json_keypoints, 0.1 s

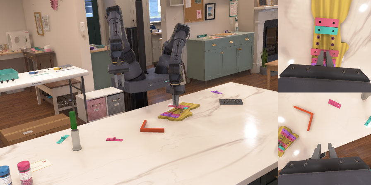R 403 -458 1006, 0 0 -100, -34 -94 0, 24. L 480 -117 825, -1 1 -100, 94 35 -1, 7. Base. Camera 1846 -1270 1434, -80 52 -28, 56 83 -7
{"right": {"points": [403.4, -458.6, 1125.6, 410.4, -437.5, 1005.7, 395.3, -478.6, 1005.5]}, "left": {"points": [481.1, -117.6, 945.4, 492.7, -112.3, 825.3, 467.6, -121.6, 825.5]}, "base": [0.0, 0.0, 0.000]}

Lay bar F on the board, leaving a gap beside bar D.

{"right": {"points": [403.3, -458.3, 1125.8, 410.3, -437.2, 1005.8, 395.2, -478.3, 1005.7]}, "left": {"points": [483.4, -123.2, 936.2, 492.4, -120.0, 816.1, 473.7, -127.1, 816.2]}}
